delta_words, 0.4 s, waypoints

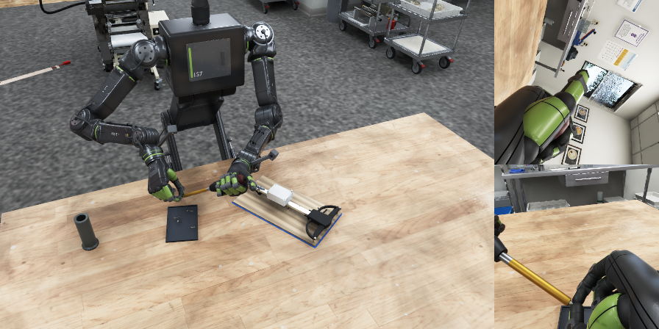R -184 801 849, 63 75 -20, -14 -15 -98, 0, tips 18 40 106, 19 52 107, 7 45 63, -10 43 56, -22 42 51. L -50 655 792, -43 -76 -49, -16 -46 87, 0, tips 66 -95 79, 21 -40 77, 5 -34 70, -11 -34 69, -29 -48 77. Base. Camera 907, 0 62 79, 100 -1 0

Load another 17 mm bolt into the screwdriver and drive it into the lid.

R right 1 down 1 away 2 tipaway 10 ccw 6 tipright 2t502507496i501496498m500500500r500500500l500500500 L right 0 tipaway 0t498499502i500500496m500499495r500499496l500500499 B500500500
